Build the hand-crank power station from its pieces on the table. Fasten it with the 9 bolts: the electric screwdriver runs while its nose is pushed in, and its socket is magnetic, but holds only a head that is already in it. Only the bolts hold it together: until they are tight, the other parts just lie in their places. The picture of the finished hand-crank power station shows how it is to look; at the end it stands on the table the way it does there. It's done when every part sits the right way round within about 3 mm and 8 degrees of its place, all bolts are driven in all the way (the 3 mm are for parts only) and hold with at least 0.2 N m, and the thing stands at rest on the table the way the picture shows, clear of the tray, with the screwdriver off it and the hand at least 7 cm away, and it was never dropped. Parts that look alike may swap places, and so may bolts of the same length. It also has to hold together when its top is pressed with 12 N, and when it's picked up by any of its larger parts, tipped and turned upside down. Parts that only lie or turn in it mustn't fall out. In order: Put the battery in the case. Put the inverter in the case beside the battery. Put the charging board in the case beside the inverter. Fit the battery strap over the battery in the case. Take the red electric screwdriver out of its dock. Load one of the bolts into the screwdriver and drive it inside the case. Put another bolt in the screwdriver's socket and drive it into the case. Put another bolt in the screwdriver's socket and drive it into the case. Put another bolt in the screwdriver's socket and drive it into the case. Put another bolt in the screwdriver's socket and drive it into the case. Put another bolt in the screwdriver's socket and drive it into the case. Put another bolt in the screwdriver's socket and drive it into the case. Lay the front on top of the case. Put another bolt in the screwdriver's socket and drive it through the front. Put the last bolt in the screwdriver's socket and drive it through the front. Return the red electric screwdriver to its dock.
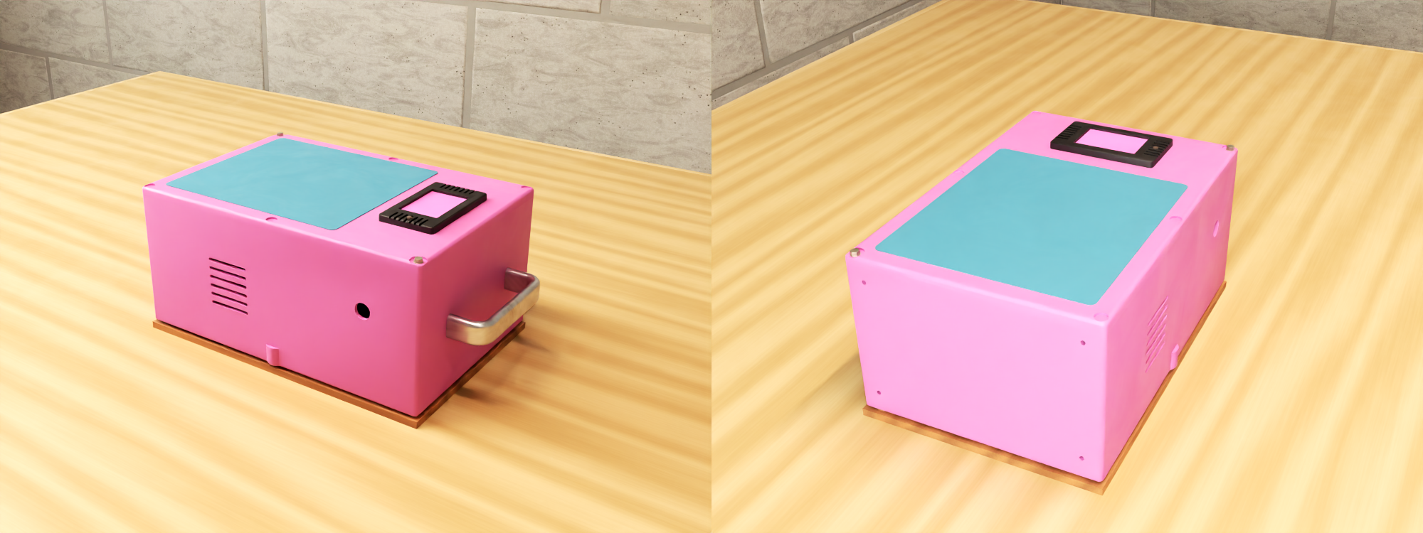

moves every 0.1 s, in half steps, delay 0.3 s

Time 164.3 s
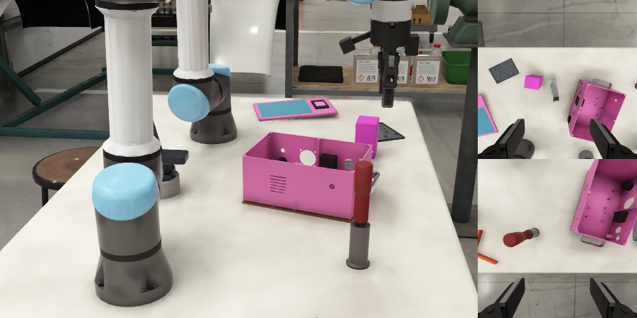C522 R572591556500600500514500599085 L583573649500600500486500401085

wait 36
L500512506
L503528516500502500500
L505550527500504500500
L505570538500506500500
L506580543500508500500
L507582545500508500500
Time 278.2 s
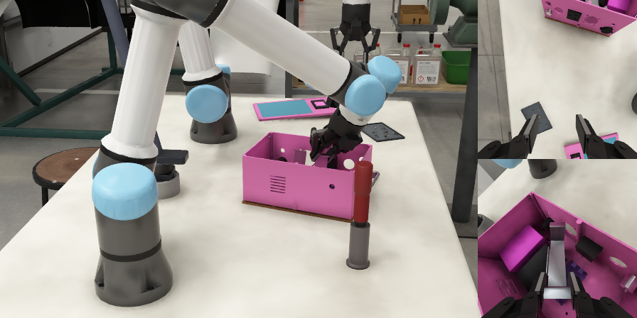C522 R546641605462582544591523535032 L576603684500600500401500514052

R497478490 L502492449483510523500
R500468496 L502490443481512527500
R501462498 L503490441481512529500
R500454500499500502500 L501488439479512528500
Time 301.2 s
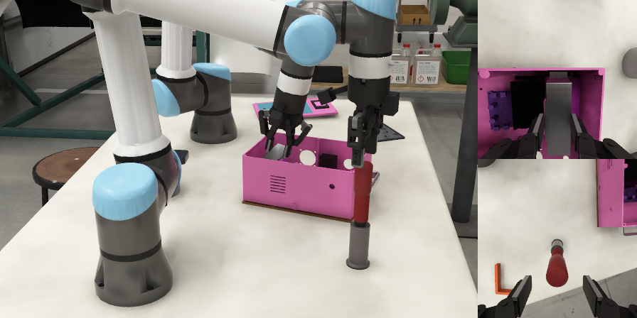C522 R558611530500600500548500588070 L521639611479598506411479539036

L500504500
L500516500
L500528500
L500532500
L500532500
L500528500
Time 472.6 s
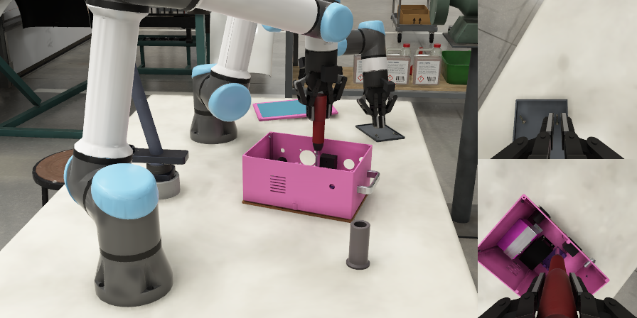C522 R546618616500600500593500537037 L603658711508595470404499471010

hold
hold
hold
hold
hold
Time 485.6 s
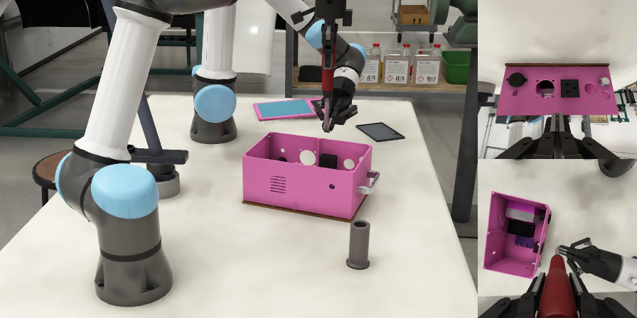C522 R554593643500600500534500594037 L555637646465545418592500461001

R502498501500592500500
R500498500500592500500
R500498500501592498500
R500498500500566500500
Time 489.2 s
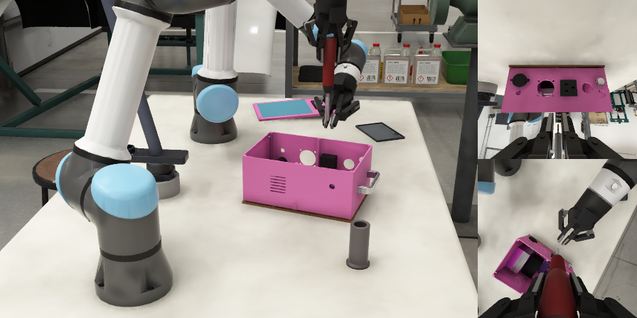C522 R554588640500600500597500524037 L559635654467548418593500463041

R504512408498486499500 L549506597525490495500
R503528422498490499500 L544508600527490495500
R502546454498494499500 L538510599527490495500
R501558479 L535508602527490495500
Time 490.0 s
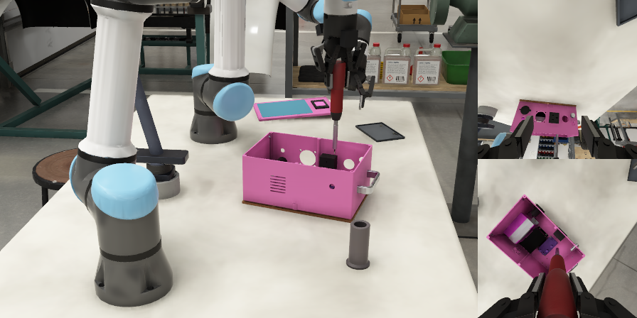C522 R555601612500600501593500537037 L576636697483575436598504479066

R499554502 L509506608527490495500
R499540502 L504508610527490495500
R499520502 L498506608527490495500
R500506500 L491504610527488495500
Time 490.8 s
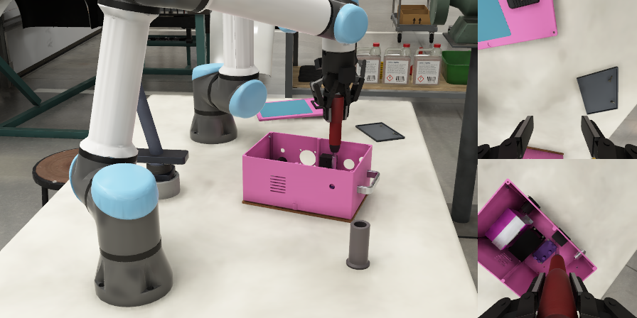C522 R555618612500600501593500537037 L578639744497594467600502497066

L466506603527490497500
L462508601527488497500
L465516594525490496500
L470528576523492496500
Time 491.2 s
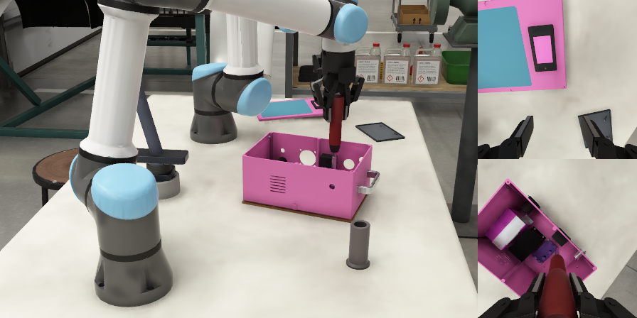C522 R555618612500600501593500537037 L571640767502599484600499505066

L479536550516494497500
L492536523
L497526508504500501500
L499510502
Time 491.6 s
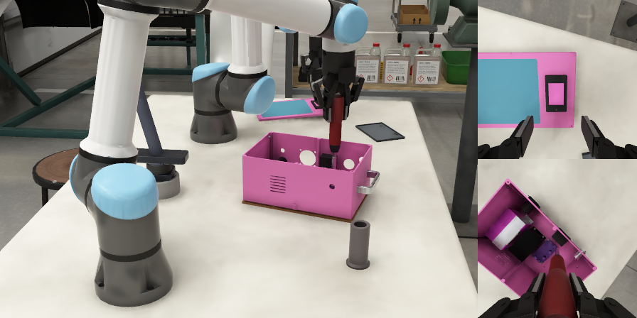C522 R555618612500600501593500537037 L565646783505600499599495511066

hold
L500500500
hold
hold
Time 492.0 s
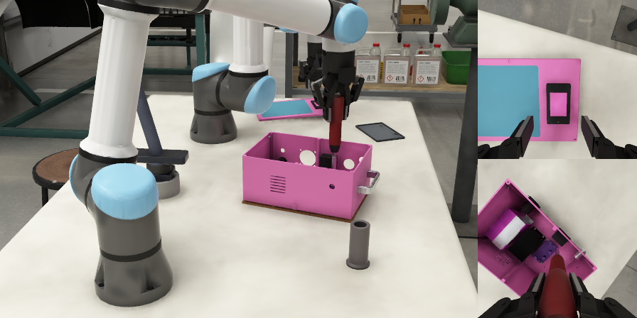C522 R555618612500600500593500537037 L565649784504600500599496511066

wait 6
R498502499
R498504499
R498504499
R500504500
R500504500
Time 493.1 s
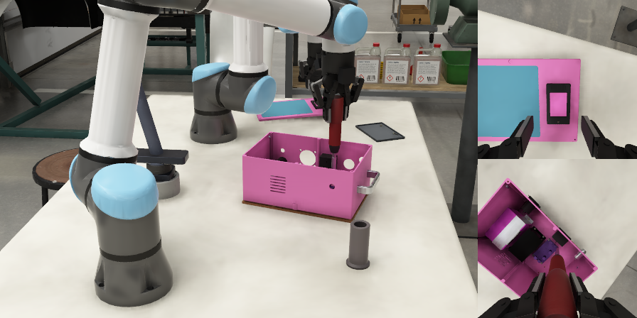C522 R555619612500600500593500537037 L565649784504600500599496511066

R500504500
R500504500
R500504500
hold
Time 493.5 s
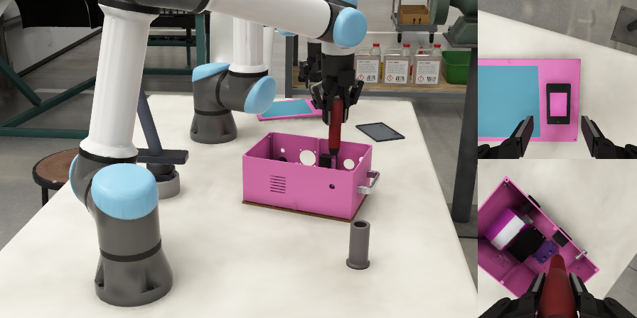C522 R555620612500600500593500537037 L565649784504600500599496511066

hold
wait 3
R500502500
R500508500
R500510500
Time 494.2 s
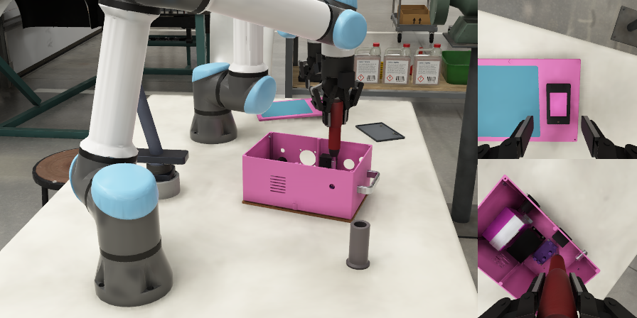C522 R555621612500600500593500537037 L565649784504600500599496511066

R500512500
R500514500
hold
hold
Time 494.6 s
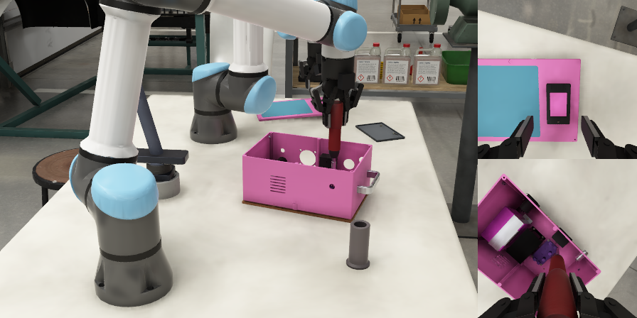C522 R555622612500600500593500537037 L565649784504600500599496511066

R500510500
hold
hold
hold
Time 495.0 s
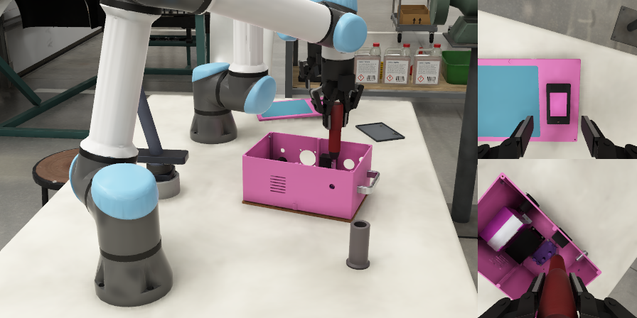C522 R555622612500600500593500537037 L565649784504600500599496511066

hold
R498510499
hold
hold
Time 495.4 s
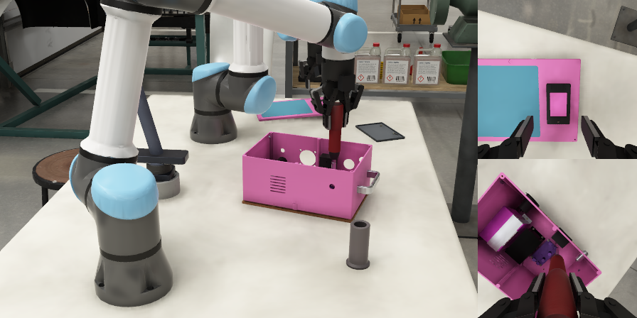C522 R555623612500600500593500537037 L565649784504600500599496511066

hold
hold
hold
hold
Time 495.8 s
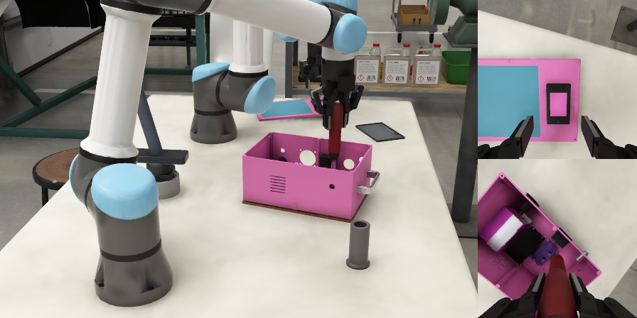C522 R555623612500600501593500537037 L565649784504600500599496511066

hold
hold
R498510499
hold
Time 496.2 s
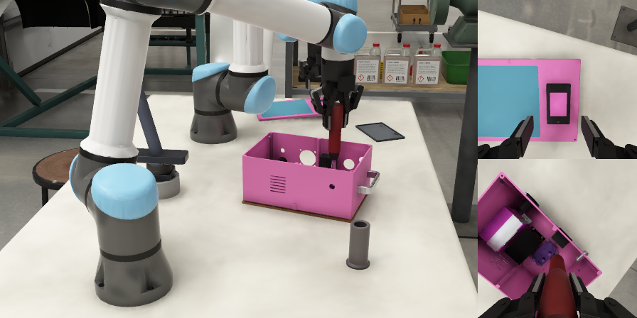C522 R555623612500600500593500537037 L565649784504600500599496511066

hold
hold
hold
hold
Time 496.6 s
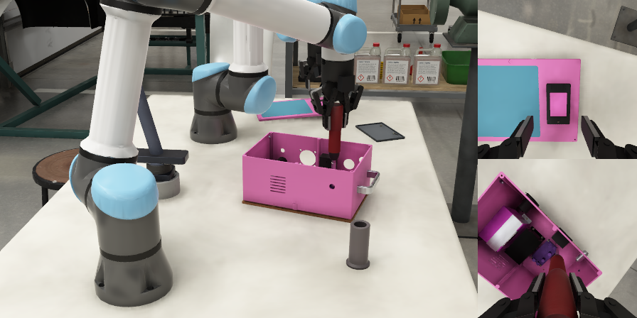C522 R555623612500600500593500537037 L565649784504600500599496511066

R500510500
hold
hold
hold
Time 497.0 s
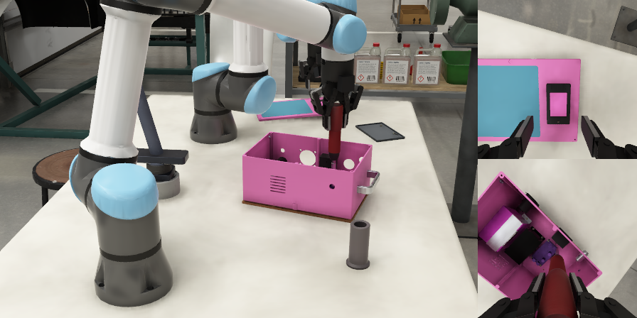C522 R555623612500600500593500537037 L565649784504600500599496511066

hold
hold
R498510499
hold
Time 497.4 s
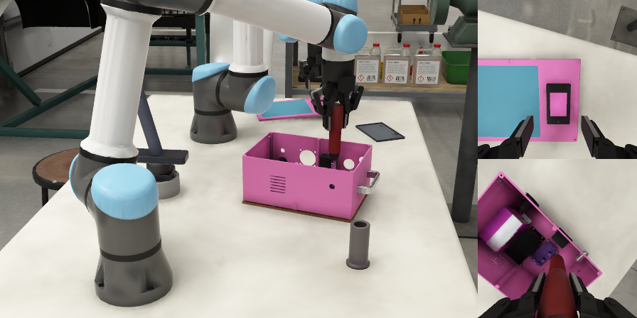C522 R555623612500600500593500537037 L565649784504600500599496511066

hold
hold
hold
hold
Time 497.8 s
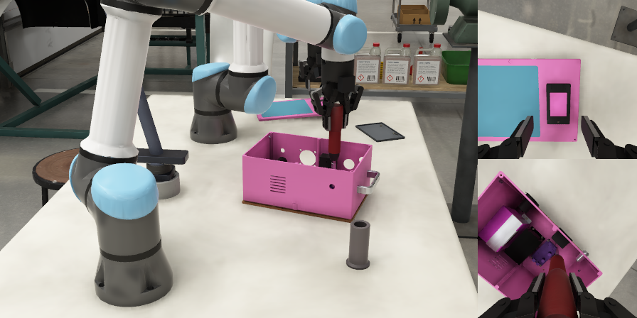C522 R555623612500600500593500537037 L565649784504600500599496511066

hold
R498510499
hold
R500510500
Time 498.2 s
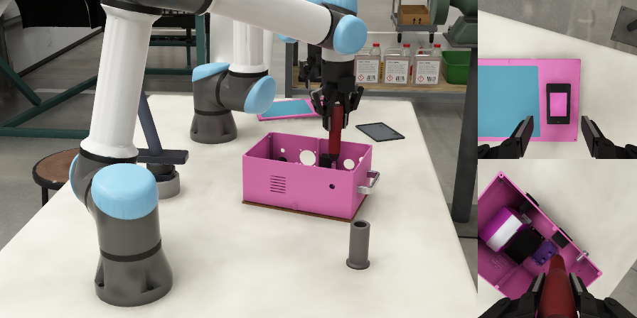C522 R555623612500600500593500537037 L565649784504600500599496511066

hold
hold
hold
R498508499500500500500
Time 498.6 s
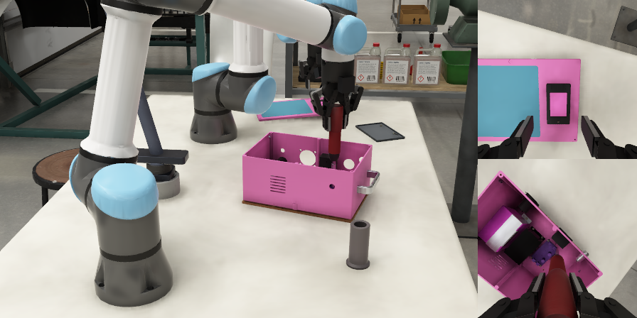C522 R555624612500600500593500537037 L565649784504600500599496511066

hold
hold
hold
hold
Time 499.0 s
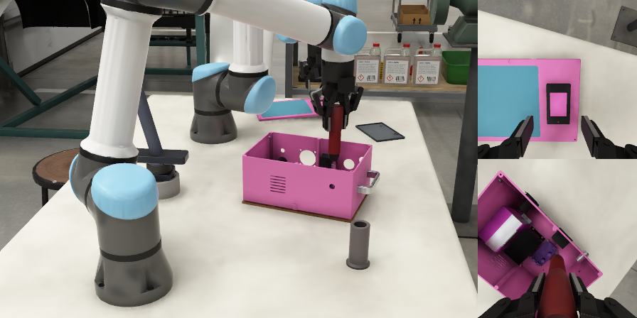C522 R555623612500600500593500537037 L565649784504600500599496511066

hold
hold
hold
hold
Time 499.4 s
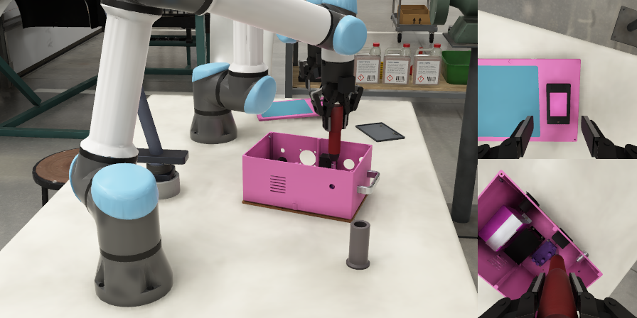C522 R555624612500600500593500537037 L565649784504600500599496511066

hold
hold
hold
hold
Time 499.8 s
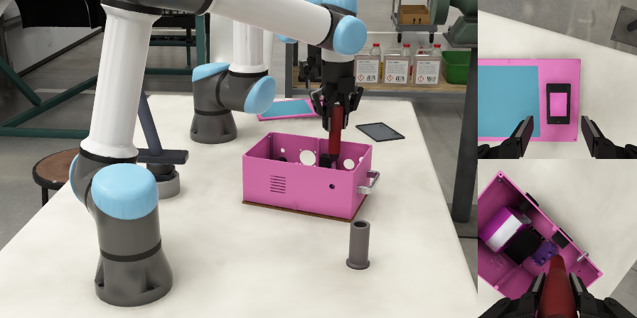C522 R555624612500600500593500537037 L565649784504600500599496511066

hold
hold
hold
hold
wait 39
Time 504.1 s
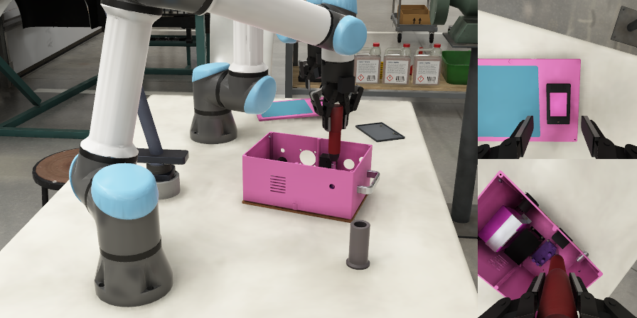C522 R555624612500600500593500537037 L565649784504600500599496511066

hold
hold
hold
hold
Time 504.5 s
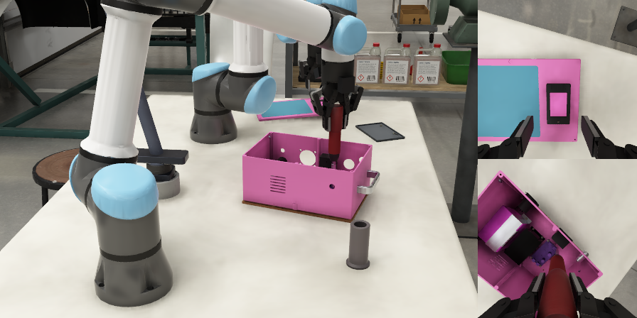C522 R555624612500600500593500537037 L565649784504600500599496511066

hold
hold
hold
hold
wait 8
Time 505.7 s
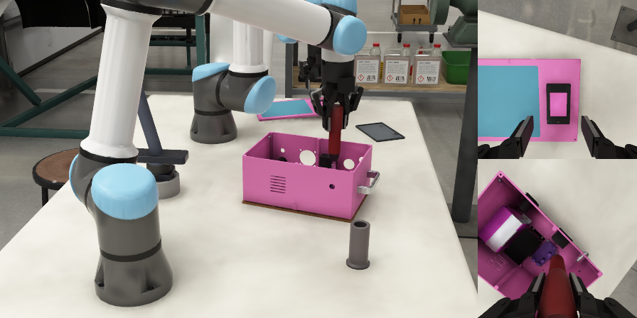C522 R555624612500600500593500537037 L565649784504600500599496511066

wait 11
R498496499 L502510501
R498478499 L503528499
R500458500 L503540499
R500436500 L504542500
R500426500 L503536499
R500424500 L503526499
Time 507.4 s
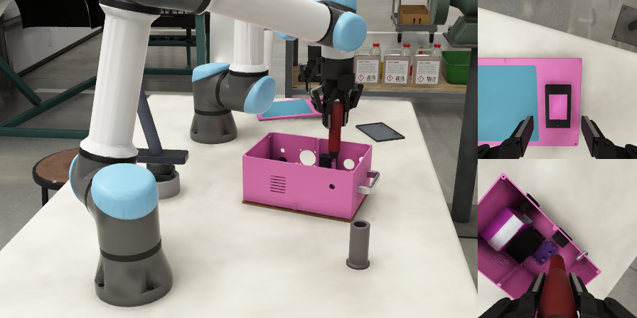C522 R555619612500600500593500537037 L565654784504600500599496511066

R500424500 L502516501
R501424498 L500514500
R503424486 L500512500
R506430466 L500510500
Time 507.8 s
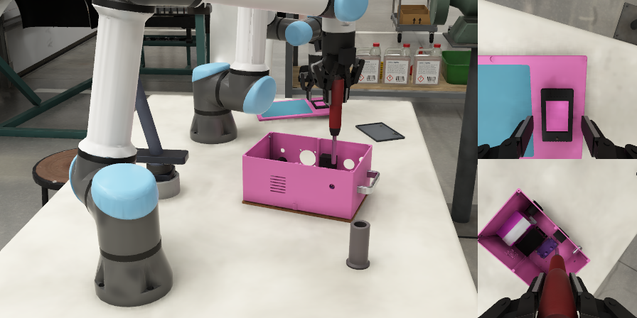C522 R555603612500600500593500537037 L566660784504600500599496511066

R507448441 L500508500
R510476416 L500502500501500498468
R510492404
R509496397
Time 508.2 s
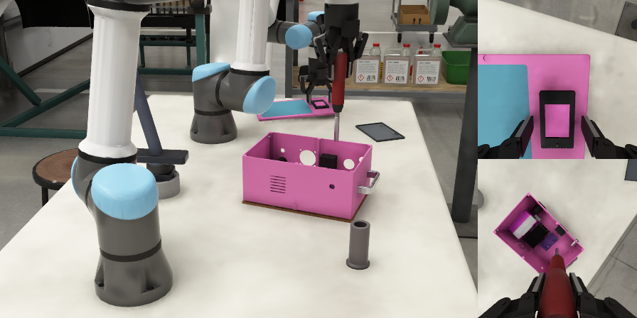C522 R556589605500600500593500537037 L566663784504600500599496511066

R505496400
R502498398
R500498397 L500500500
R497498399
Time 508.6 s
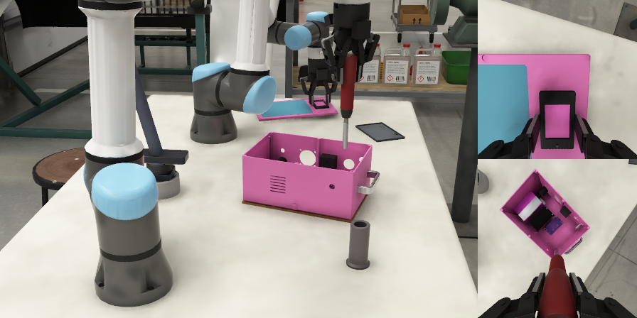C522 R558588583500600501593500537037 L566662784505600501599495511047

R493496397
R492496401
R490498400
R486498399
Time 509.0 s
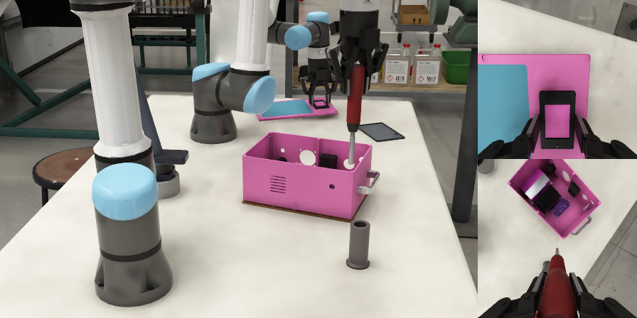C522 R557588560500600501593500537037 L566662784505600501599495511047

R484496400
R481496401
R479498401
R477498400
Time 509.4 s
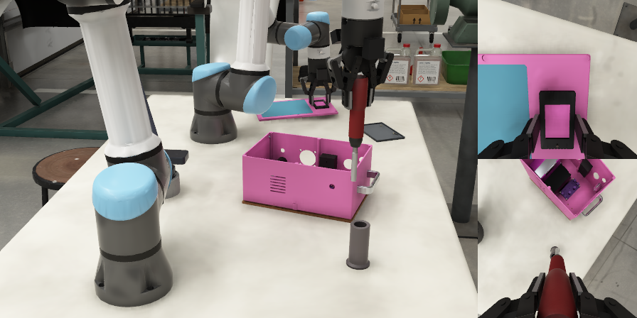C522 R554587538500600501593499537037 L566662784505600501599495511047

R475498401
R472496404
R468496403
R467496405
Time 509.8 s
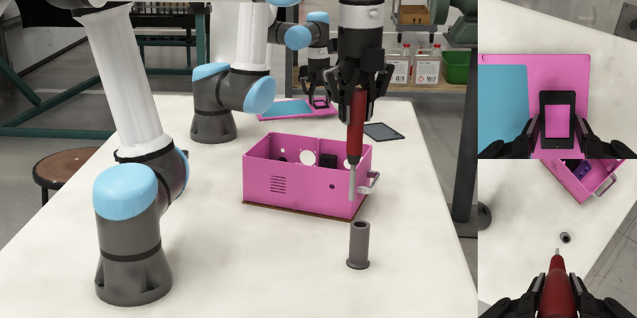C522 R550587516500600501593499537037 L566662784505600501599495511047

R467498411
R470498425
R476498438
R483496455
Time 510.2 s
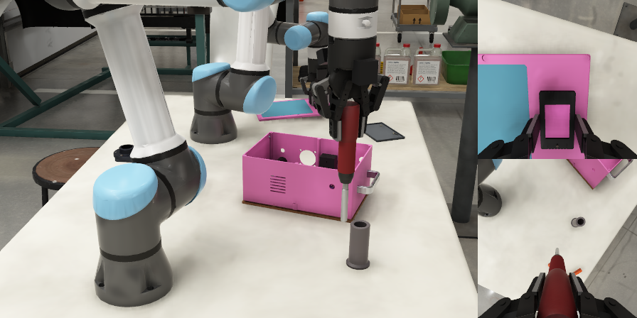C522 R542587496500600501593499537037 L566662784505600501599495511047

R490496475
hold
R501498498
hold
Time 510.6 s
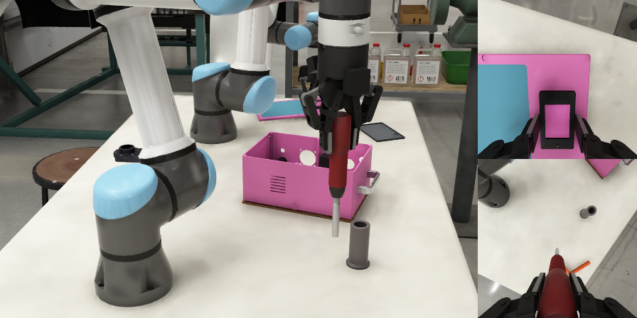C522 R538587485500600500593500537037 L566662784505600501599495511047

hold
hold
hold
hold
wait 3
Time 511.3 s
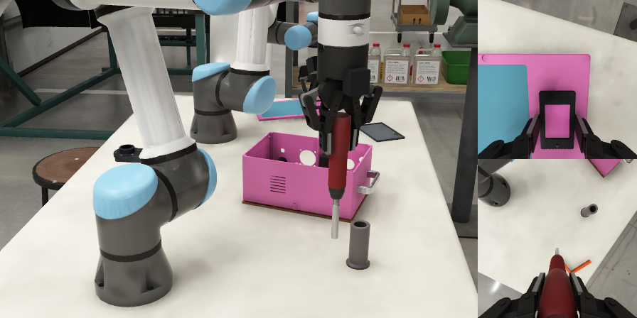C522 R538587485500600500593500537037 L566662784505600501599495511047

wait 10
L500498500
L502480494
L507458488
L522444470501504503500
L535444445499506502500
L545452425499508502500
L548464417499510502500
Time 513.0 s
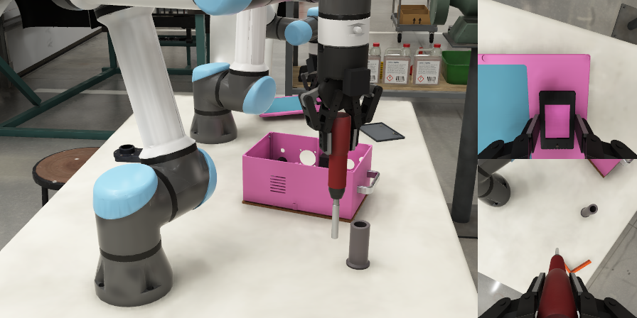C522 R538587485500600500593500537037 L568655781505600501599495510047

L549470409499510502500
L544472410497508501500
L542472405497508501500
L538472403499508502500
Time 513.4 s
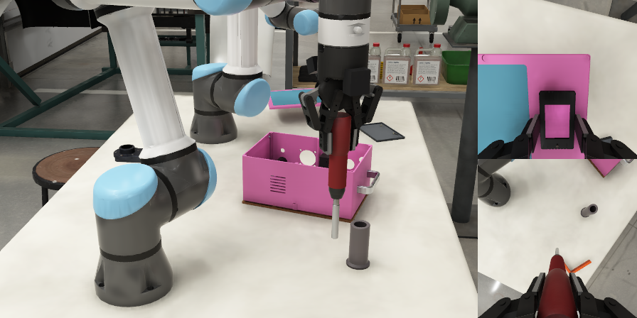C522 R538587485500600500593500537037 L578647763504600501600496504047

L532476401499510502500
L531478400498510499500
L524478396498508499500
L519478396497508501500
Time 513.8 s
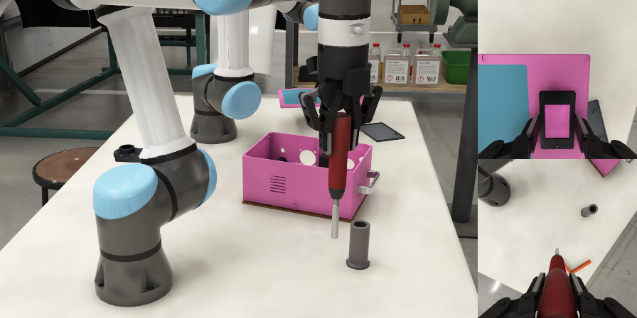C522 R538587485500600500593500537037 L587641742503600501600497497047

L513478396497510501500
L510480397499510502500
L505482395500508500500
L499484393497508501500
